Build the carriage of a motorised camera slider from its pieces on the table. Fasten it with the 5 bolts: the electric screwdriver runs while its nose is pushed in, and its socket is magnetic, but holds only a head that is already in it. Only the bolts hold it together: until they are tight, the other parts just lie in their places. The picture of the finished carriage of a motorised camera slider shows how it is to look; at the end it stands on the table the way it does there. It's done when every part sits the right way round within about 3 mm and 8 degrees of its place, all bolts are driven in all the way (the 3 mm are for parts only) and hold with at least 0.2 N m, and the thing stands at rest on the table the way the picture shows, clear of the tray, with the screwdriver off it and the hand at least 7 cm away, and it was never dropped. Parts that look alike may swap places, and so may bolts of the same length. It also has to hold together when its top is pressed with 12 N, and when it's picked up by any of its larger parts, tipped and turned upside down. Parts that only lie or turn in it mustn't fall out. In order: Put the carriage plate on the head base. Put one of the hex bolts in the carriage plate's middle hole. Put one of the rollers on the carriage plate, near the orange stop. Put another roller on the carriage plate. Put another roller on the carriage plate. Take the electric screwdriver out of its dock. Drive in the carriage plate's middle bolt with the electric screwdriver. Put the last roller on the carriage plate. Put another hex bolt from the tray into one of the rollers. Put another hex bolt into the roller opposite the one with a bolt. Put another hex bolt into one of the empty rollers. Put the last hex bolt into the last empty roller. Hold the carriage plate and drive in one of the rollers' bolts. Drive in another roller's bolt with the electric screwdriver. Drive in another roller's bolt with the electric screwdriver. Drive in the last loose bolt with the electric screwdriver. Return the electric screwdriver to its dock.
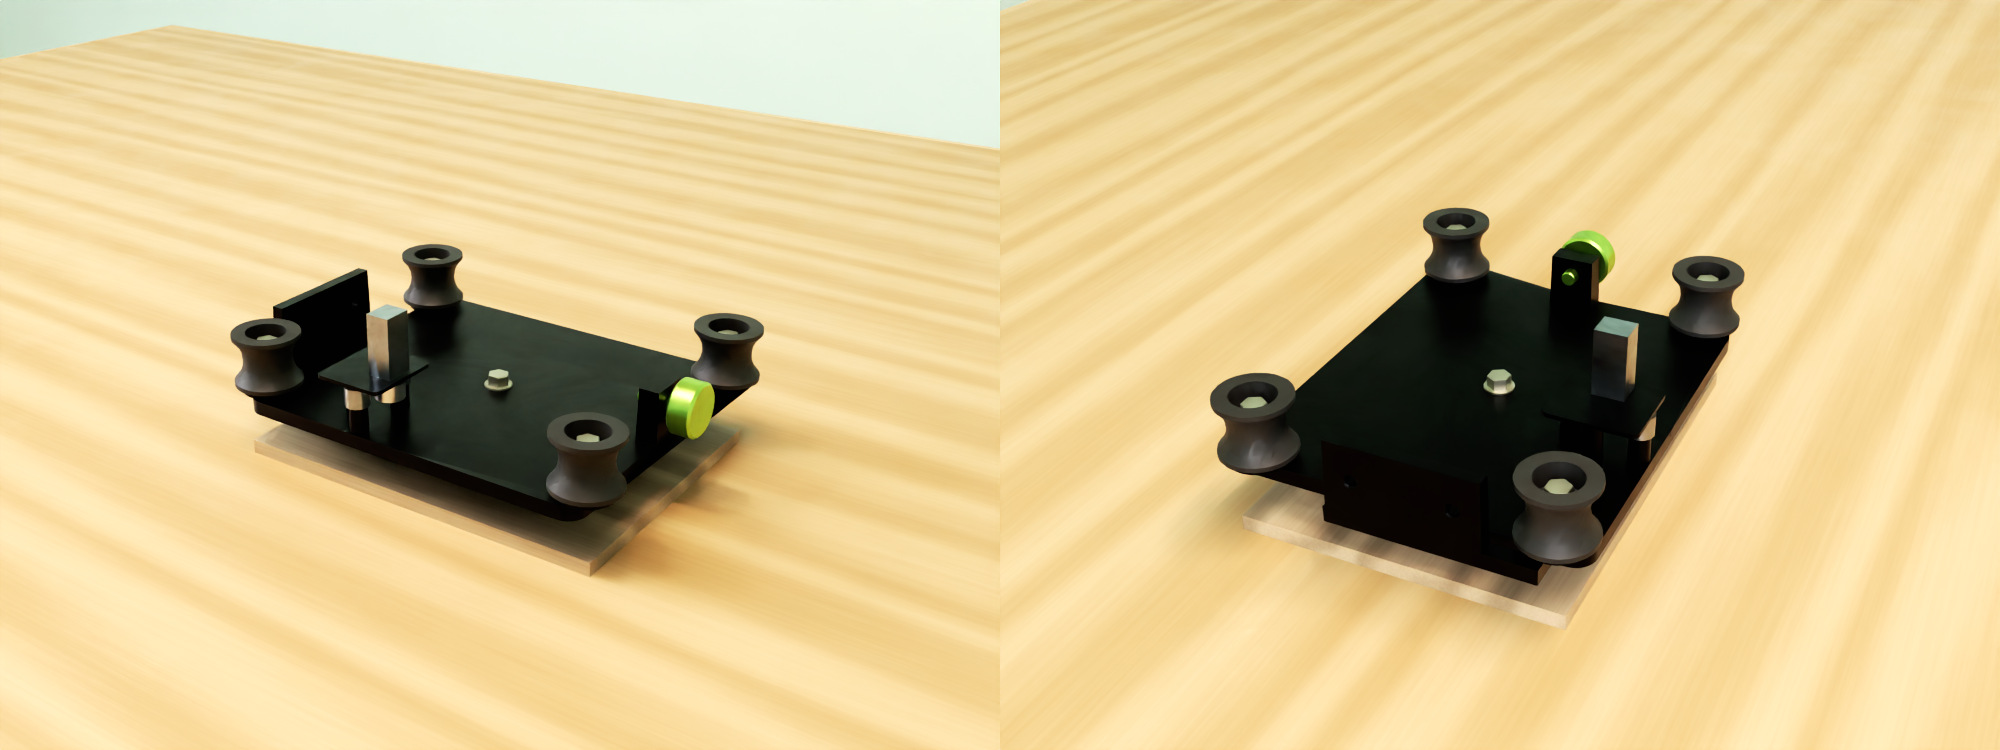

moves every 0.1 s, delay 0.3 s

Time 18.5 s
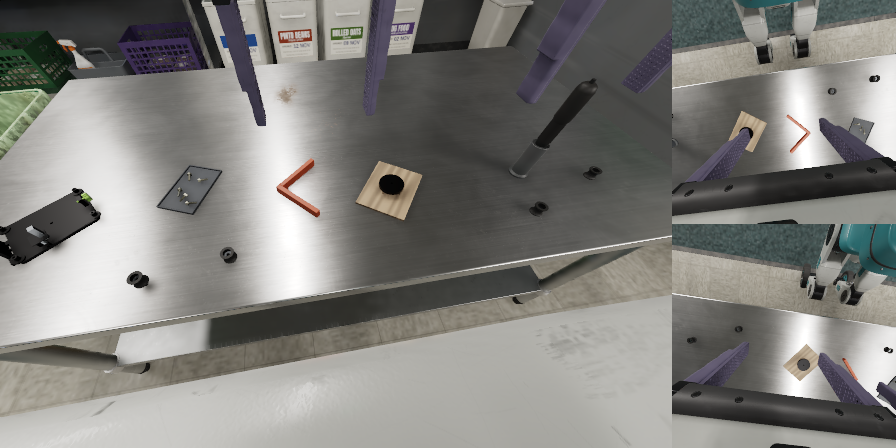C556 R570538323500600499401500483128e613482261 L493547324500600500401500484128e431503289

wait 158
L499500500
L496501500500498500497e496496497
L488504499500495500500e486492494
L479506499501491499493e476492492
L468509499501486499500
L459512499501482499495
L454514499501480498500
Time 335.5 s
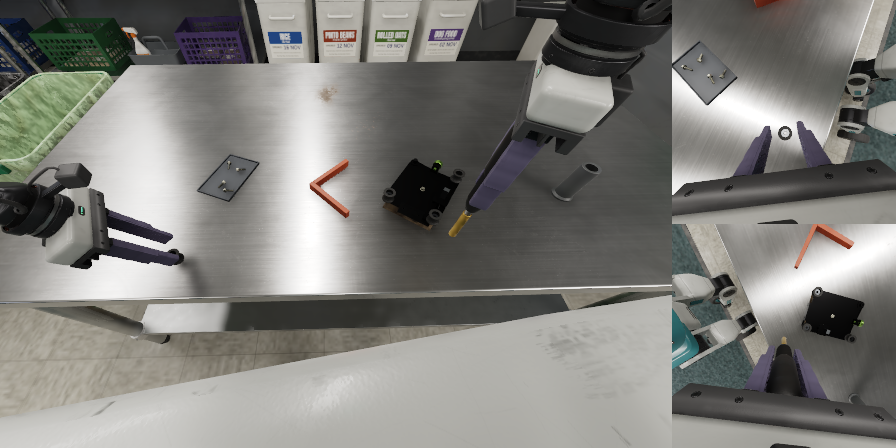C555 R553569311499600500546500589035e620527289 L417614311533592521553500415047e367553226

L500506500
hold
L500501500500500500496
L500500500500500500460
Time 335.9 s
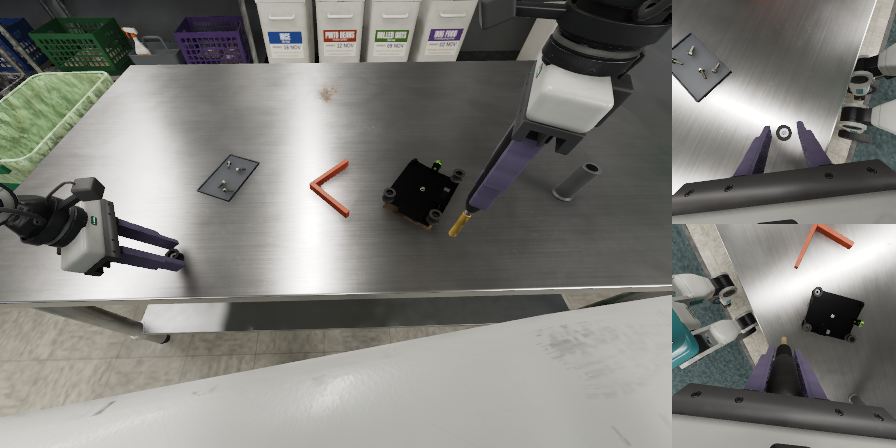C555 R553569311499600500546500589035e620527289 L417619310533592521553500415048e368554225

L500500500500500500460
L500500500500500500460
L500500500500500500463
hold
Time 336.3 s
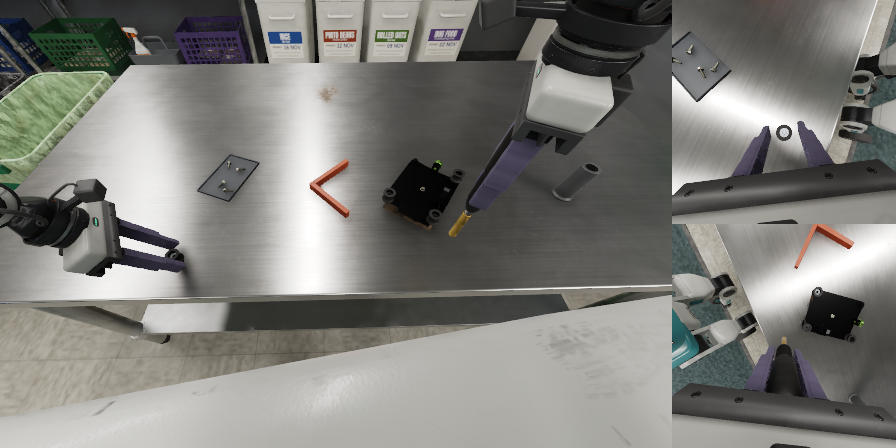C555 R553569311499600500546500589035e620527289 L417620310533592521553500415048e368555225

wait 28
L500499500
L500498500
L500493500
L500487500
L500478500
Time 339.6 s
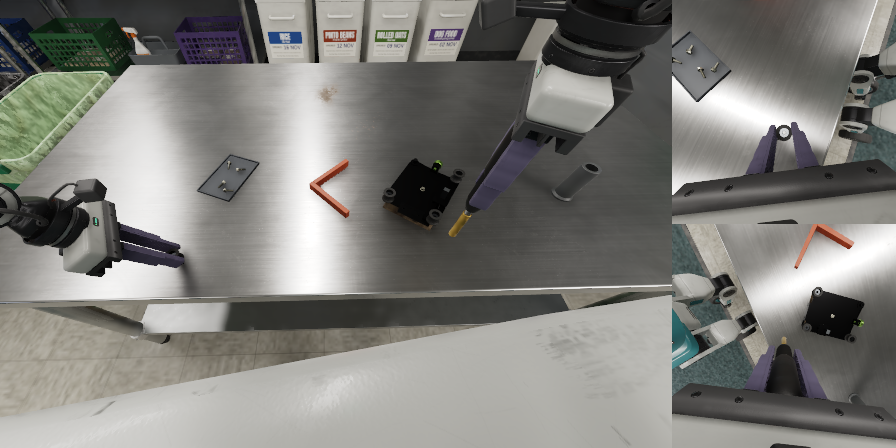C555 R553569311499600500546500589035e620527289 L417619310533592521553500415027e368555225

L500470500
L500469500
L500475499
L500483500
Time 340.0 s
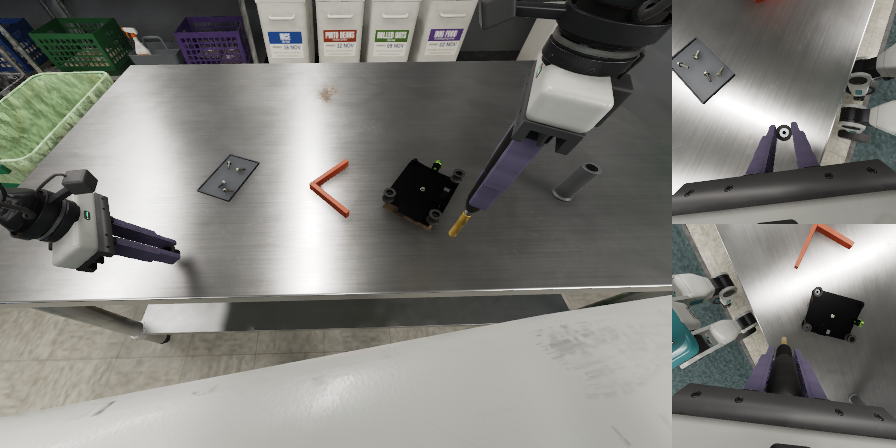C555 R553569311499600500546500589035e620527289 L417614311533592521553501415027e367553225

L500491500
hold
L500500500
hold
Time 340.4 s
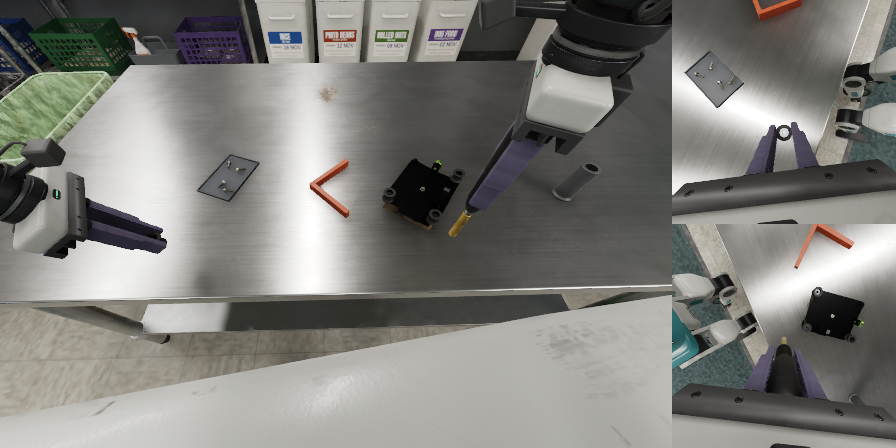C555 R553569311499600500546500589035e620527289 L417602310533592521553501415027e367550226

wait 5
L500500501 B500500497
R503499498500501500500 L503500503500501500500 B500500488
R509499495500503500500 L509500507500502500500 B500500475
R515499492500504500500 L515499512500504500500 B500500461
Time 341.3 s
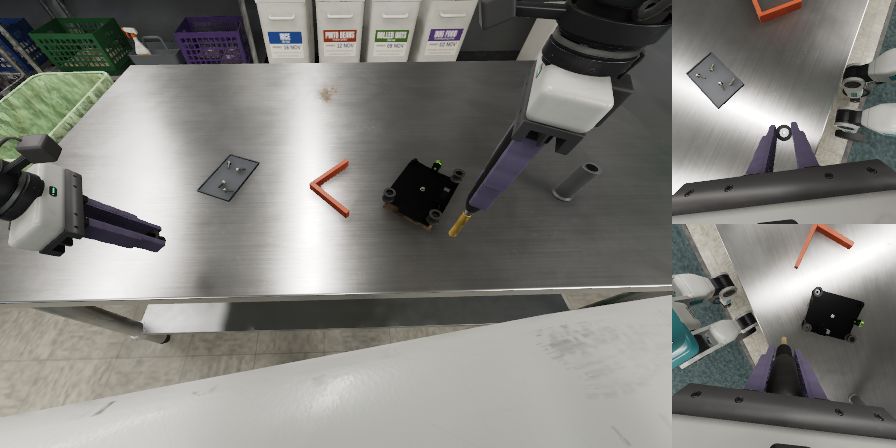C555 R553569311499600500547500588035e620527289 L417602311533592521553500415027e367551227

R518499490500505501500 L519499516500506501500 B500500449
R518499489500506500500 L519500516500506501500 B500500439
R516499490499505500500 L518500513500505500500e508505522 B500500432
R512499492499504500500 L514500510500503500500 B500500428
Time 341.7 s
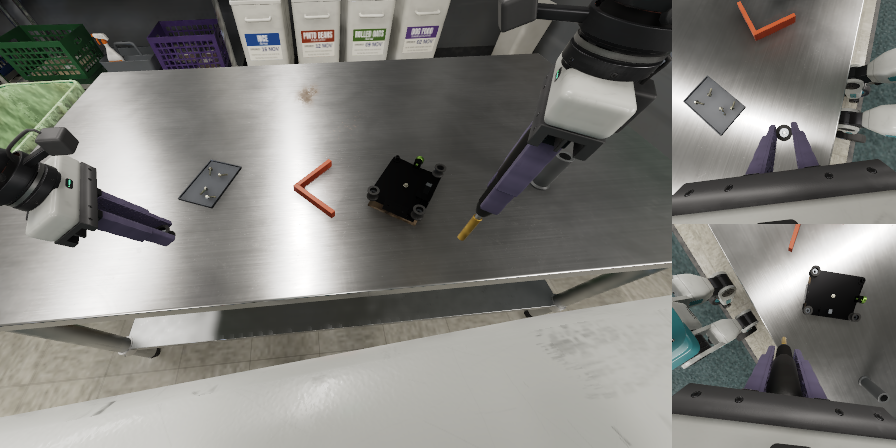C556 R560570303499600500554500584035e623528280 L424603314535592518546500411027e368554231

R508499494 L510499507501502500500 B500500427
R505499496500501499500 L506499504 B500500429
R501499499 L501500501 B500500433
R497499502 L496500497 B500500440
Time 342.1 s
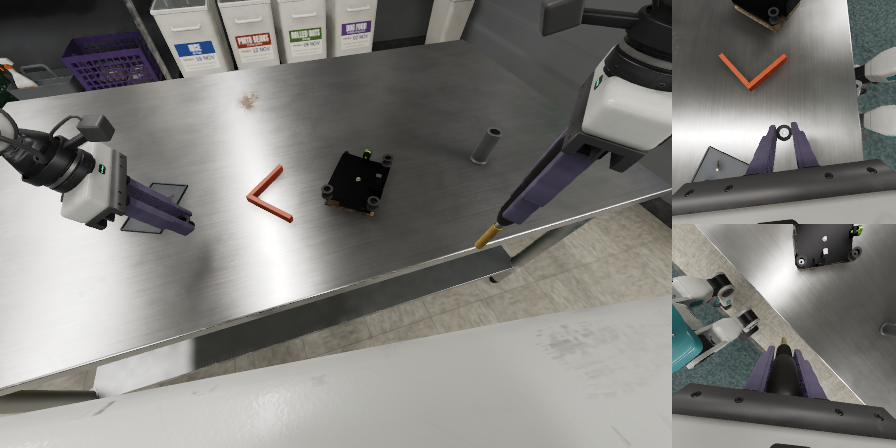C556 R567569300498600500560501580035e628528274 L432602321536592515540500408027e372556241

R492499505500498500500 L491500494500498500500 B500500450
R488499507500496500500 L486500490500496500500 B500500462
R485498509500495500500 L483500487500495499500 B500500476
R482498511500494500500e488495518 L481500485500495499500 B500500489
